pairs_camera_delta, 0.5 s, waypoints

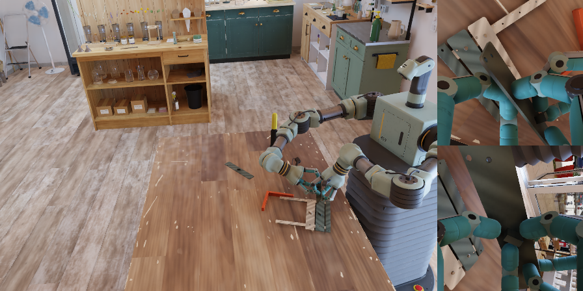R 432 179 1545, 89 46 3, 13 -18 -98, 22, tips 0 -19 133, 16 10 133, -16 9 133. L 426 213 1495, -36 75 56, -90 -43 -1, 1, tips 0 9 131, 6 -5 130, -6 -5 130. Base. Camera 1112, -6 -86 -51

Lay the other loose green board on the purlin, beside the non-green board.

R: position x=+2 y=+3 z=+0 rotation rx=+0.1 ry=+0.0 rz=+0.0 grip=+1 thumb thumb_x=+0 thumb_y=+0 thumb_z=+0 index index_x=+0 index_y=+0 index_z=+0 middle middle_x=+0 middle_y=+1 middle_z=+0 | L: position x=+0 y=+0 z=+0 rotation rx=-0.1 ry=+0.0 rz=+0.0 grip=-1 thumb thumb_x=+0 thumb_y=-6 thumb_z=-4 index index_x=-7 index_y=+5 index_z=-5 middle middle_x=+7 middle_y=+5 middle_z=-6 | base forward=+0 left=+0 turn_left=+0.0
